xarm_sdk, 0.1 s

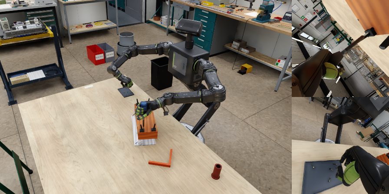R 407 -285 57, -10 1 -100, -78 62 8, 1, tips 17 35 106, 18 60 108, 6 43 74, -10 41 66, -22 40 59. L 661 327 258, 85 51 -11, -49 86 16, 0, tips 16 -43 124, 17 -53 123, 6 -42 79, -10 -38 76, -23 -36 73. Base. Camera 1193 1204 1103, -45 -69 -56, -84 54 2
right.set_servo_cartesian([407.0, -285.1, 56.8, 175.3, -2.8, -128.4])
right.set_gripper_position(13)
right.move_thumb(17.3, 35.0, 106.4)
right.move_index(18.4, 59.8, 108.0)
right.move_middle(6.1, 43.1, 73.8)
right.move_ring(-9.8, 40.6, 65.7)
right.move_little(-21.7, 39.5, 59.1)
left.set_servo_cartesian([660.6, 327.3, 257.6, 125.6, 78.8, 155.9])
left.set_gripper_position(0)
left.move_thumb(15.6, -43.0, 123.8)
left.move_index(16.8, -52.8, 123.2)
left.move_middle(5.9, -42.3, 78.9)
left.move_ring(-9.7, -38.2, 75.6)
left.move_little(-22.6, -36.5, 73.0)
base.move(0.0, 0.0, 0.0)

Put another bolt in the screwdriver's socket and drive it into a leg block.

right.set_servo_cartesian([406.5, -285.7, 46.8, 175.5, -0.1, -126.7])
right.set_gripper_position(11)
right.move_index(18.3, 58.9, 107.6)
right.move_middle(6.1, 43.3, 73.8)
right.move_ring(-9.8, 40.6, 65.9)
right.move_little(-21.6, 39.5, 59.2)
left.set_servo_cartesian([661.0, 326.7, 255.3, 127.1, 78.7, 157.3])
left.move_thumb(16.7, -55.9, 118.9)
left.move_index(18.8, -40.9, 117.8)
left.move_middle(5.9, -43.3, 73.9)
left.move_ring(-9.7, -40.5, 65.8)
left.move_little(-20.7, -38.8, 59.6)
base.move(0.0, 0.1, 0.0)
